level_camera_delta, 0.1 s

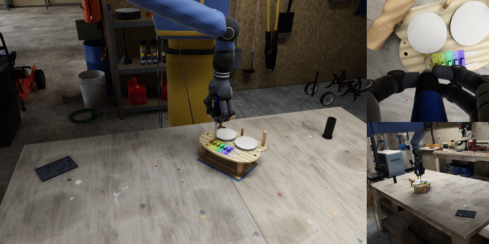R 136 599 1069, -5 100 -5, 54 -1 -84, 13, tips 0 -21 158, 15 15 159, -15 14 159. Base. Camera 793, 0 50 87, 100 0 0

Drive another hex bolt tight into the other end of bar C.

R499500500500500500487t500516492i500485492m500488494
